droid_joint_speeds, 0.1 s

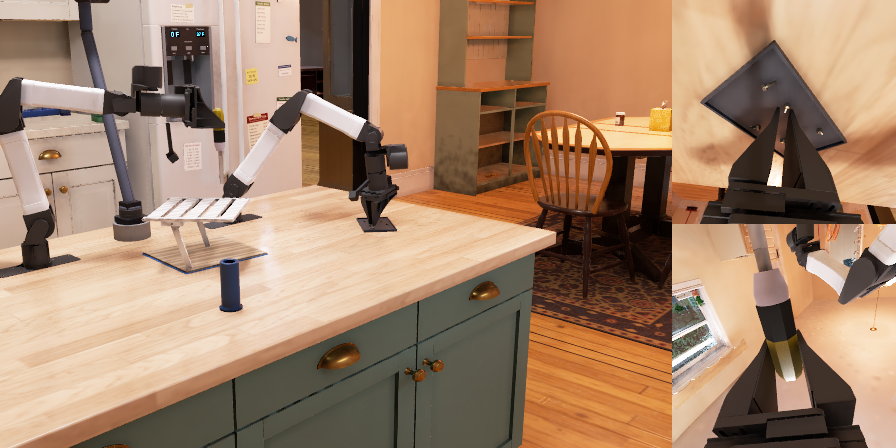R joints 62 -11 110 -5 91 0, 277 106 325, 48 87 -7, -88 48 0, 27. L joints -35 37 79 59 99 57, 415 538 17, 0 19 -98, -100 -4 0, 11. Camera 1772 -1031 548, -67 70 -25, 72 69 0

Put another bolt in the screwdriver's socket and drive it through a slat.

[0.00, 0.00, 0.00, 0.00, 0.00, 0.00, 0.77, 0.00, 0.00, 0.00, 0.00, 0.00, 0.01, 0.86]
